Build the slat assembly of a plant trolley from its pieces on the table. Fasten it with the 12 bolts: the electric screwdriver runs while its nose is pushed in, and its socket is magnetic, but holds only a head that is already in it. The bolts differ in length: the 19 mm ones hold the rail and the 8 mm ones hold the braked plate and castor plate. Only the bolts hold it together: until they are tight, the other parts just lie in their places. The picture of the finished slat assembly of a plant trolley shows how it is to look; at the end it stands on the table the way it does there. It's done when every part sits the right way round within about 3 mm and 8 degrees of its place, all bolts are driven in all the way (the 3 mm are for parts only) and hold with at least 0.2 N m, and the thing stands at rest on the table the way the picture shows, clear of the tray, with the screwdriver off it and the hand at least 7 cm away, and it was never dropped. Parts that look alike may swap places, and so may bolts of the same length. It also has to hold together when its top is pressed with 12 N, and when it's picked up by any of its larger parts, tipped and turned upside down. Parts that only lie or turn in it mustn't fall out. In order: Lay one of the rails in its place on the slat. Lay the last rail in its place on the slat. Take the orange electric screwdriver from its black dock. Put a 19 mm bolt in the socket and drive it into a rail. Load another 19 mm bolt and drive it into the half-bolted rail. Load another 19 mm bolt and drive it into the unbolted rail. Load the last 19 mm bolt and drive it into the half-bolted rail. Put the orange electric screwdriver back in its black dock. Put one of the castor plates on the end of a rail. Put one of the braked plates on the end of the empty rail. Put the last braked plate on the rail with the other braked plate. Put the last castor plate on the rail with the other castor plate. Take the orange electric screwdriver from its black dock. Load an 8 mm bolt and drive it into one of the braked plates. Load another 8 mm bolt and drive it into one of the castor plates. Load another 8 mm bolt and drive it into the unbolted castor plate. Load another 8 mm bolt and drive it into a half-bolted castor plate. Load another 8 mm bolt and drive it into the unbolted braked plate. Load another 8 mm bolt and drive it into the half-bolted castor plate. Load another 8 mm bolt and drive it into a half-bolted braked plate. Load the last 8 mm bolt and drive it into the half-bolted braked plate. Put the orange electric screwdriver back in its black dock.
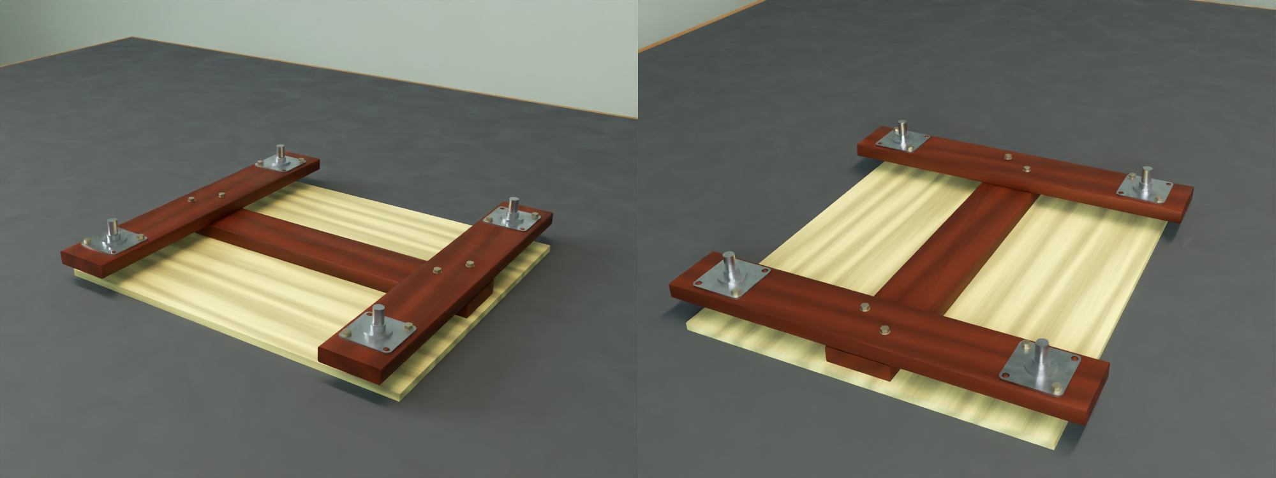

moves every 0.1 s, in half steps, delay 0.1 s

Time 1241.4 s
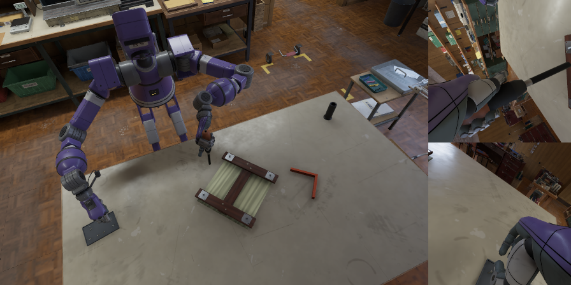C553 R373759352507600505554500416004t517533606i518561608m507543574r490540566e323720435 L494703394567533434572491569000t566404579i521470573m505474565r489475560e527693497

R486542487500502500500
R493534495
R496522497
hold
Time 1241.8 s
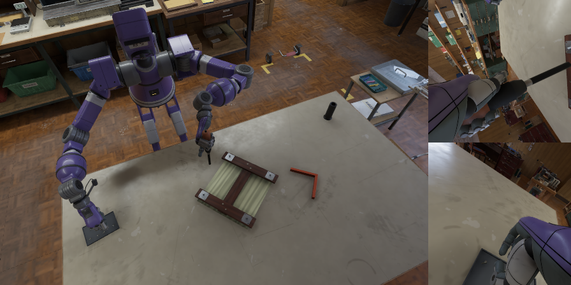C553 R368768347509599506552501414004t517533606i518561608m507543574r490540566e326722434 L494703394568533434572491569000t566404579i521470573m505474565r489475560e527693497

R500502500
hold
hold
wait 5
Re489484497
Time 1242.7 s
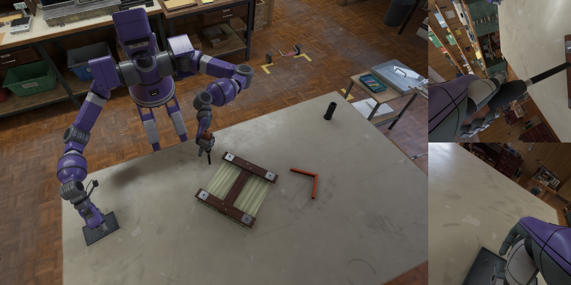C553 R367770347509599506552501414004t517533606i518561608m507543574r490540566e327723434 L494703394568533434572491569000t566404579i521470573m505474565r489475560e527693497

Re483472493
Re483470493
Re486470494
Re487470493
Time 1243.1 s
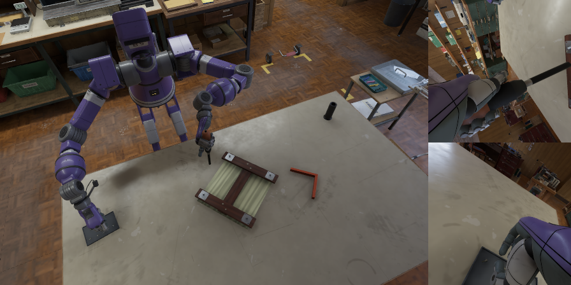C553 R367770347508599506552501414004t517533606i518561608m507543574r490540566e324718433 L494703394568533434572491569000t566404579i521470573m505474565r489475560e527693497

Re489472492
hold
hold
hold
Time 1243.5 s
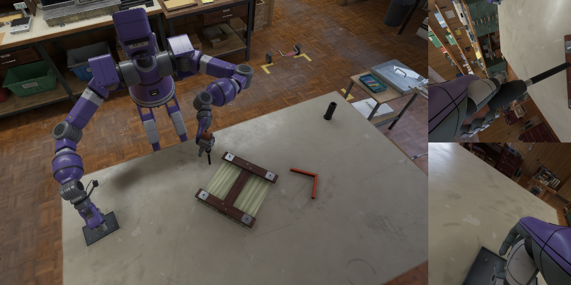C553 R367770347508599506552501414004t517533606i518561608m507543574r490540566e322713432 L494703394568533434572491569000t566404579i521470573m505474565r489475560e527693497

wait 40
Rt500501499i500498501
Rt501505495i499496509
Rt502509485i499494516
Rt503509479i500489513
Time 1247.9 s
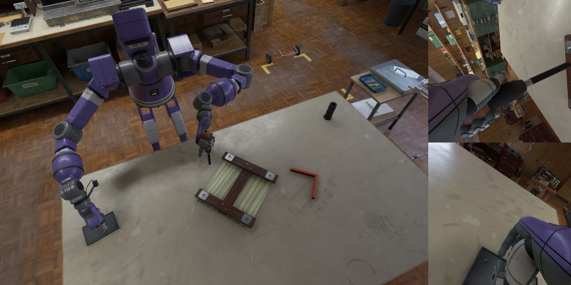C553 R367770347509599506552501414000t518536603i517559615m507543574r490540566e322713432 L494703394568533434572491569000t566404579i521470573m505474565r489475560e527693497

Rt502506484i500490506
Rt501503490
Rt501501494i500496499
hold
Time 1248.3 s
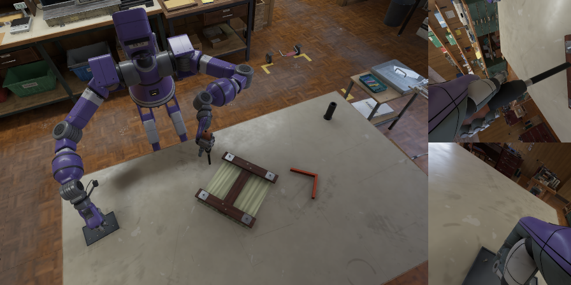C553 R367770347509599506552501414000t520544585i517550625m507543574r490540566e322713432 L494703394568533434572491569000t566404579i521470573m505474565r489475560e527693497

hold
Rt500500499
hold
Ri500499500
hold
Ri500499500
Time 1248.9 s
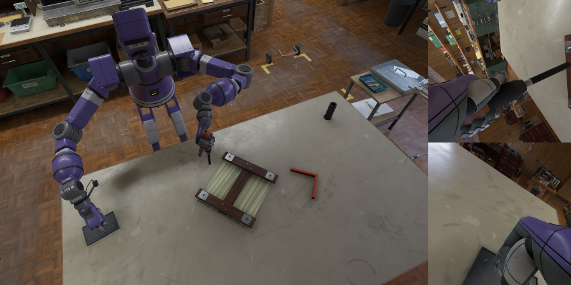C553 R367770347509599506552501414000t521544581i517548625m507543574r490540566e322713432 L494703394568533434572491569000t566404579i521470573m505474565r489475560e527693497

Ri500501500
Ri500501500
Ri500501500
hold
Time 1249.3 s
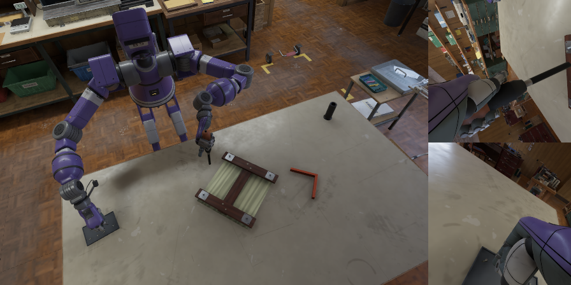C553 R367770347509599506552501414000t521544581i518546624m507543574r490540566e322713432 L494703394568533434572491569000t566404579i521470573m505474565r489475560e527693497

Ri500502501
Ri500502501
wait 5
R503500501
R511504499
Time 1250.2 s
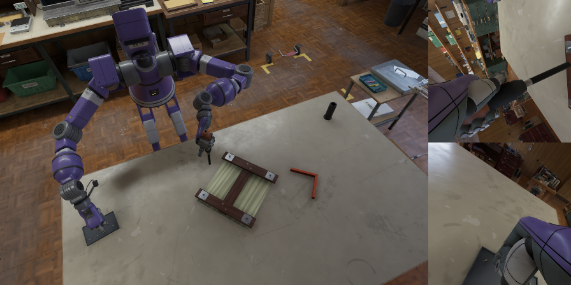C553 R367770347509599506552501414000t521544581i518548625m507543574r490540566e322713432 L494703394568533434572491569000t566404579i521470573m505474565r489475560e527693497

R521510498
R528514497
R526516498
R518516500
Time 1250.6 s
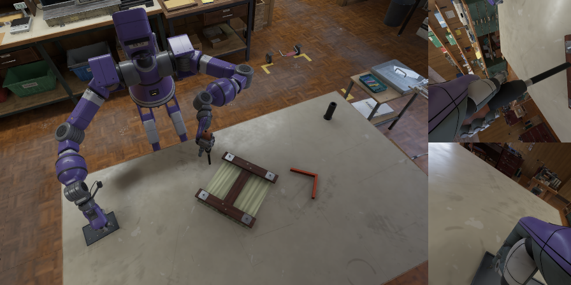C553 R372772346509599506552501414000t521544581i518548625m507543574r490540566e324714431 L494703394568533434572491569000t566404579i521470573m505474565r489475560e527693497

R511516499
R504516498
R499512498
R496508502
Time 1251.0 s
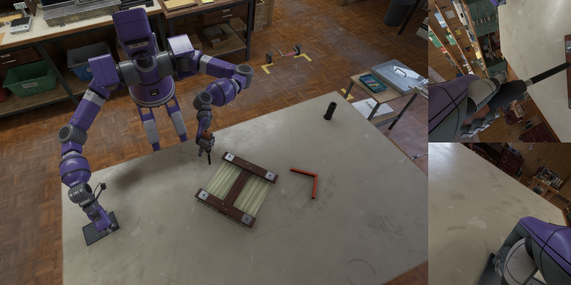C553 R374776346508599506552501414000t521544581i518548625m507543574r490540566e327716430 L494703394568533434572491569000t566404579i521470573m505474565r489475560e527693497

R496504502
R494500501
R493500499
R493500499
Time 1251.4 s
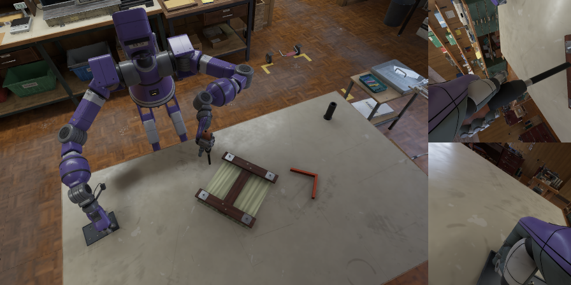C553 R373777346509599506552501414000t521544581i518548625m507543574r490540566e327717430 L494703394567533434572491569000t566404579i521470573m505474565r489475560e527693497

R493498499
R491498500
R492500502
R492500502
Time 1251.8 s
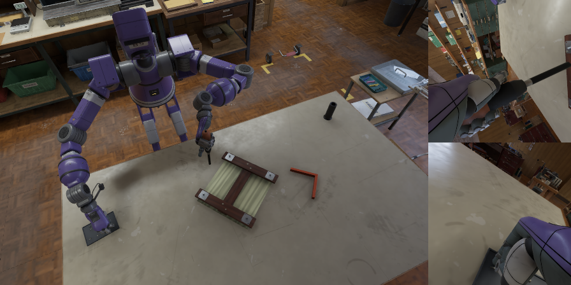C553 R371776346509599506552501414000t521544581i518548625m507543574r490540566e326716431 L494703394568533434572491569000t566404579i521470573m505474565r489475560e527693497

R492500502
R495500503
R497498504
R498492501
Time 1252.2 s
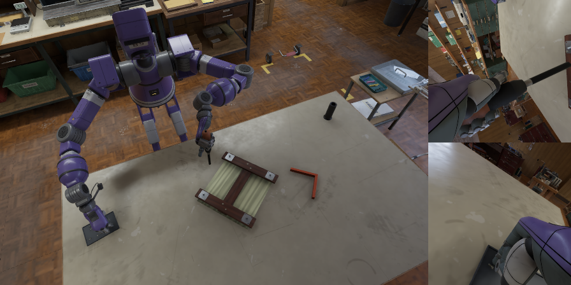C553 R370776346509599506552500414000t521544581i518548625m507543574r490540566e325716431 L494703394568533434572491569000t566404579i521470573m505474565r489475560e527693497

R499486498
R500484496
R500486496
R497490499500504500500
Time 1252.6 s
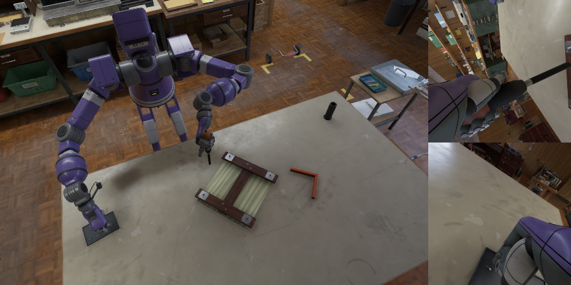C553 R370774346509599506552500414000t521544581i518548625m507543574r490540566e325715431 L494703394568533434572491569000t566404579i521470573m505474565r489475560e527693497

R493492504500508500500
R488492507500510500500
R487492505500512500500
R488492504500512500500
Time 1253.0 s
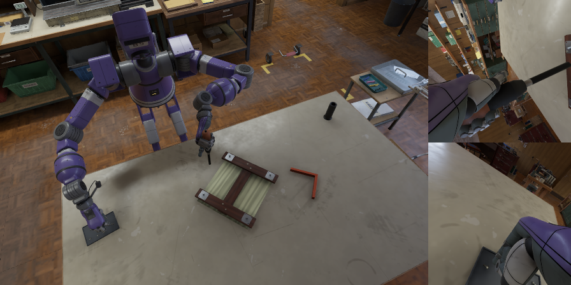C553 R368772347509599505546500411000t521544581i518548625m507543574r490540566e322714432 L494703394567533434572491569000t566404579i521470573m505474565r489475560e527693497

R486492503500510500500
R490494503500508500500
R494496501e492490502
hold
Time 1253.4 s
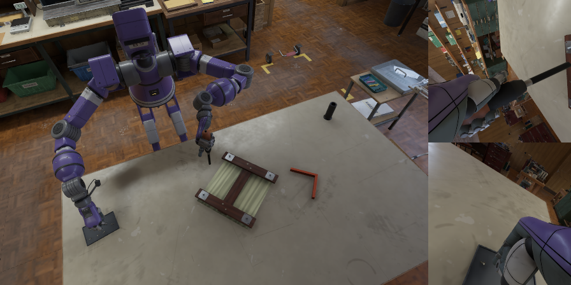C553 R366771347509599504540500408000t521544581i518548625m507543574r490540566e320713434 L494703394567533434572491569000t566404579i521470573m505474565r489475560e527693497

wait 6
Rt500500501i499502501
Rt499499513i498514503
Rt497486535i497534504
Rt495459542i498544502
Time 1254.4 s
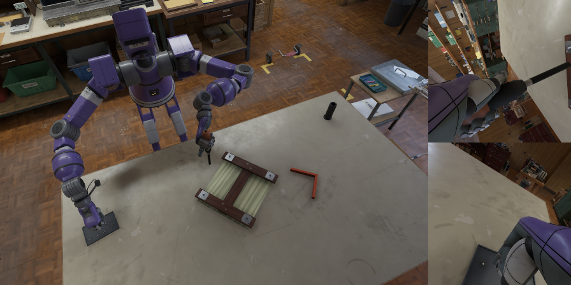C553 R366770347509599504540500408000t521544584i517550625m507543574r490540566e319712433 L494703394568533434572491569000t566404579i521470573m505474565r489475560e527693497

Rt495447529i499542498
Rt497460510i500530495
Rt499479499
Rt500492498
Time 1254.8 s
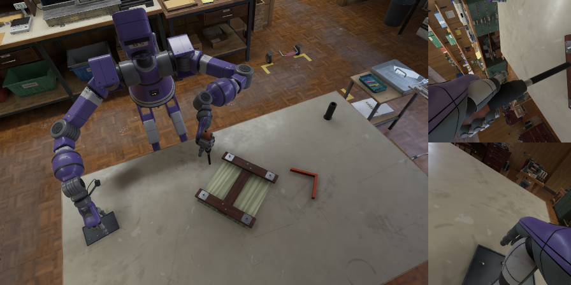C553 R366770347509599504540500408060t515496625i515598626m507543574r490540566e319712433 L494703394568533434572491569000t566404579i521470573m505474565r489475560e527693497

hold
hold
hold
Rt499502500i500499500
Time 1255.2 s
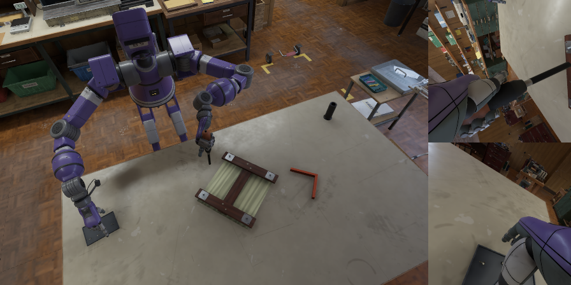C553 R366770347509599504540500408070t515488623i515604624m507543574r490540566e319712433 L494703394568533434572491569000t566404579i521470573m505474565r489475560e527693497

Rt500511501i500494501
Rt500515501i500489501
Rt500515496i500491500
Rt500514489
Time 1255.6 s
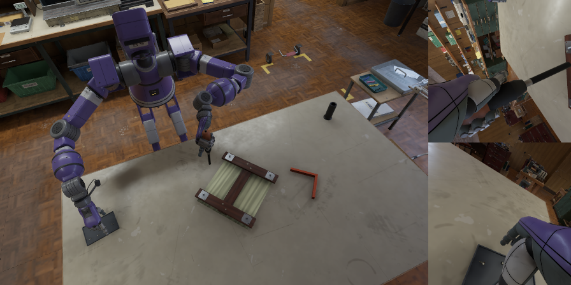C553 R366770347509599504540500408053t515500624i515593627m507543574r490540566e319712433 L494703394568533434572491569000t566404579i521470573m505474565r489475560e527693497

Rt500513484i500493491
Rt501510486i500490485
Rt501511492i501490483
Rt501510497i501491489
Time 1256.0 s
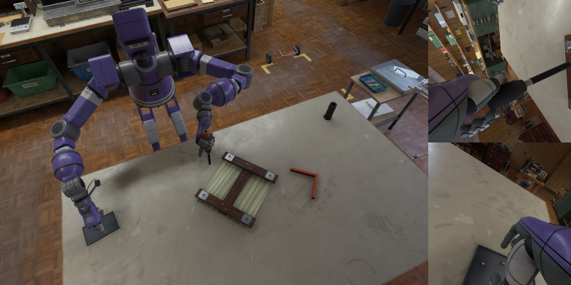C553 R366770347509599504540500408033t516515609i515583618m507543574r490540566e319712433 L494703394568533434572491569000t566404579i521470573m505474565r489475560e527693497

Rt501512500i501490496
Rt501509500i501490499
Ri502488500
Ri501495500
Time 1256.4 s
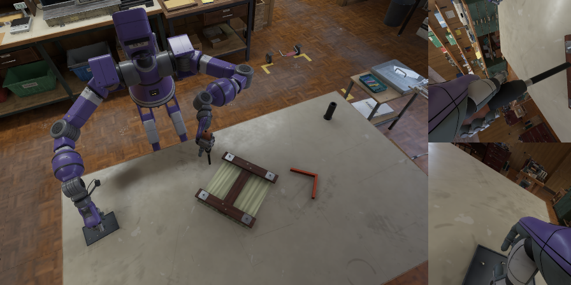C553 R366770347509599504540500408012t517529607i517569608m507543574r490540566e319712433 L494703394568533434572491569000t566404579i521470573m505474565r489475560e527693497

Rt500503500i500495500
Rt499496500
Rt500497499i501495499m500500499r500500499
Rt500501498i501492497m500500497r500500497
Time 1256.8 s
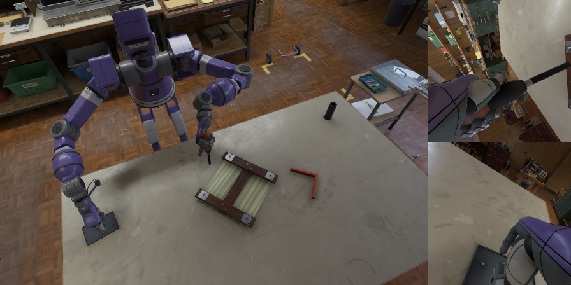C553 R366770347509599504540500408009t517530607i518563608m507543574r490540566e319712433 L494703394568533434572491569000t566404579i521470573m505474565r489475560e527693497

Rt501505498i502492497
Rt501506498m500500497r500500497
Rt500505499m500500497r500500497
Rt500500502i499506503m500500503r500500503
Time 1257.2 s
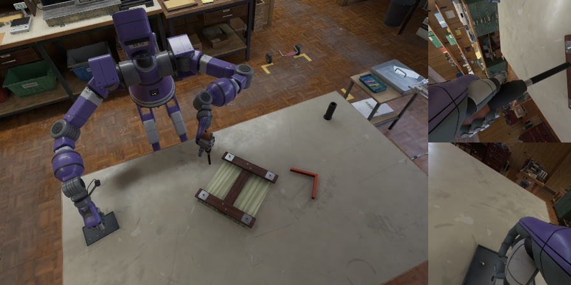C553 R366770347509599504540500408000t518534604i520555605m507543570r490540562e319712433 L494703394568533434572491569000t566404579i521470573m505474565r489475560e527693497

Ri498507503
hold
hold
hold
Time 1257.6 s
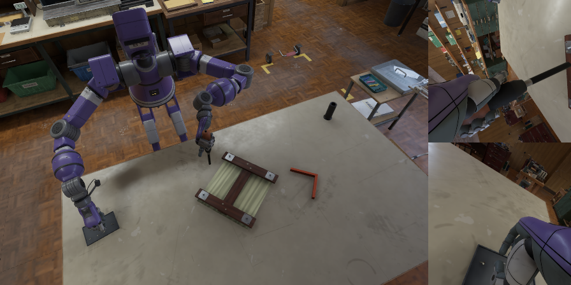C553 R366770347509599504540500408004t518533606i518561608m507543574r490540566e319712433 L494703394568533434572491569000t566404579i521470573m505474565r489475560e527693497

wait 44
R501502502t500501500i500499500
R505508504500502500500
R510516506500504500500t500502500i500498500
R520526508500508500500t500502499i500498499
R524532508500508500500t500504498i501496498m500500497r500500497
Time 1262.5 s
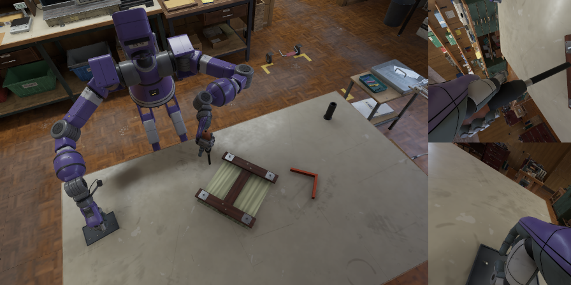C553 R367773348509600504538500407002t518535606i518560608m507543574r490540566e319713434 L494703394568533434572491569000t566404579i521470573m505474565r489475560e527693497

R522530507500508500500t500506497i501495497
R513524507i501495498m500500497r500500497
R507520505500502500500t500504499m500500497r500500497
R501516502i500498499m500500497r500500497
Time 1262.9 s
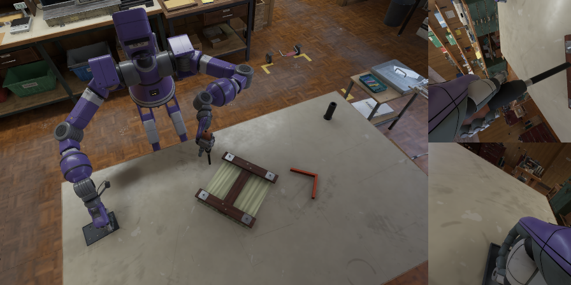C553 R371779349509600504534501406000t518540604i519555605m507543570r490540563e321716434 L494703394568533434572491569000t566404579i521470573m505474565r489475560e527693497

R500510500t500495503i499504503m500500502r500500504
R500506500i499504503
hold
Rm499500502
